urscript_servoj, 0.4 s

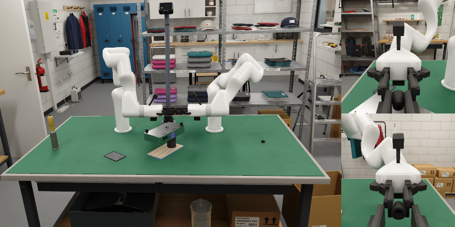R joints 47 4 -24 141 110 78 -148, 403 51 254, 0 100 0, 100 0 1, 34. L joints 87 -46 -85 150 63 50 -137, 404 107 255, 1 -100 -1, -100 -1 -1, 15. Camera 2058 201 797, -94 -8 -32, -8 100 -3
servoj([0.8251, 0.0752, -0.4145, 2.4684, 1.9248, 1.3655, -2.5766]) # right
rq_move(159) # right
servoj([1.5174, -0.8106, -1.4772, 2.6167, 1.0944, 0.8765, -2.3907]) # left
rq_move(211) # left

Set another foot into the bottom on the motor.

servoj([0.8301, 0.0806, -0.4083, 2.4606, 1.9356, 1.3586, -2.5761]) # right
rq_move(230) # left
